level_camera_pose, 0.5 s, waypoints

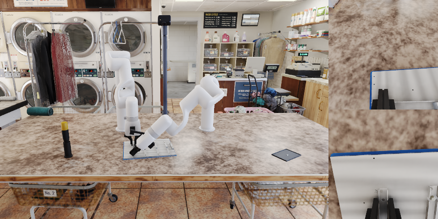R -203 593 1339, 0 100 0, 99 0 11, 11. L -179 588 1186, -71 70 -7, -9 1 100, 0. Camera 627, 0 27 96, 100 0 0
R449648585500600500599500511011 L455647546429570493491501600000

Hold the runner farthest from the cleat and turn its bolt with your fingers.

R449648585500600500599500511000 L456650547434571476467500594000
